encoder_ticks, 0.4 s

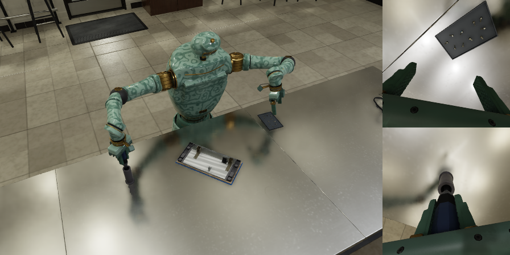R joints 142 69 -117 62 140 -123 -5, 530 -598 170, 0 0 -100, 62 -79 0, 30. L joints 111 61 -74 121 136 -135 145, 509 303 154, 19 16 -97, -61 79 1, 101. Torso joints 151. Base. Camera 1471 -648 1192, -67 29 -68, 41 91 -2
3658,2834,720,2755,3645,650,1996,30,3305,2739,1201,3420,3591,508,3703,101,151,0,0,2048

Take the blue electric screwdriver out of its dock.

3736,2780,723,2688,3754,507,2074,0,3306,2738,1200,3420,3592,508,3705,110,151,0,0,2048
